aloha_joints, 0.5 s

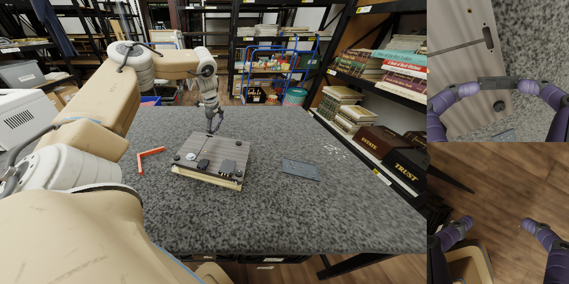R joints 124 53 -123 86 -72 3 -130, 494 -476 881, 30 -12 -95, -33 -94 2, 65, tips 0 -41 146, 0 40 147. L joints 123 48 -125 74 -69 15 -48, 515 458 887, 26 1 -96, 93 27 26, 45, tips 0 32 130, 0 -30 130. Torso joints 386. Base. Head 45 39. Camera 95 61 1266, 55 55 -63, 71 -71 0
[2.147, 0.830, -2.184, 1.294, -1.204, 0.263, -0.837, 0.36, 0.000, 0.032, 0.130, 0.000, -0.030, 0.130, 2.166, 0.928, -2.150, 1.497, -1.248, 0.060, -2.270, 0.51, 0.000, -0.041, 0.146, 0.000, 0.040, 0.147, 0.386, 0.000, 0.000, 0.000, 0.786, 0.677]

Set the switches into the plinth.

[2.171, 0.844, -2.227, 1.325, -1.182, 0.236, -1.184, 0.24, 0.000, 0.029, 0.130, 0.000, -0.026, 0.129, 2.171, 0.927, -2.149, 1.497, -1.253, 0.063, -2.270, 0.52, 0.000, -0.042, 0.146, 0.000, 0.041, 0.147, 0.384, 0.000, 0.000, 0.000, 0.784, 0.676]
